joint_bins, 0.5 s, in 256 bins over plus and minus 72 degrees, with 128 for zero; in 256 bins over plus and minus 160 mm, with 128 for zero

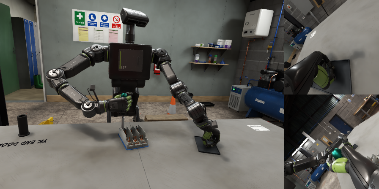R joints 54 45 -85 88 1 56 144, 380 -35 199, -67 73 9, 74 66 14, 0, tips 35 64 103, 20 38 68, 5 36 67, -10 33 63, -22 31 61. L joints 51 11 -28 43 -8 -99 106, 585 336 -3, 1 1 -100, 15 -99 -1, 0, tips 18 -40 105, 19 -55 106, 6 -44 65, -10 -41 58, -21 -40 53. Torso joints 406. Base. Camera 1237 -176 441, -94 22 -25, 21 98 6

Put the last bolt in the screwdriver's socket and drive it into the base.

128 128 128 128 128 128 128 0 128 128 128 128 128 128 128 128 129 128 128 128 128 128 128 128 128 128 128 128 128 128 0 128 128 128 128 129 128 128 128 127 127 127 126 128 127 127 128 128 128 128
